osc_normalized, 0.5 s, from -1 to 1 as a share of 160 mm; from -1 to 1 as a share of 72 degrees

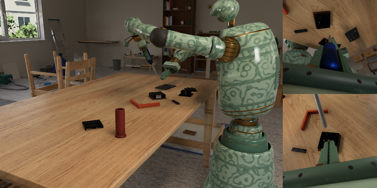R 512 18 119, 31 69 -65, 91 -41 -1, 2. L 564 134 263, -21 -47 -86, 54 -79 30, 34. Base. Camera -92 1522 427, 44 -87 -25, -89 -45 0

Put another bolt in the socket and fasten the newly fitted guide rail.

[0.037, 0.078, -0.073, 0.000, -0.005, 0.002, 0.94, 0.003, -0.001, 0.002, 0.000, 0.000, 0.000, 1.00, 0.000, 0.000, 0.000]
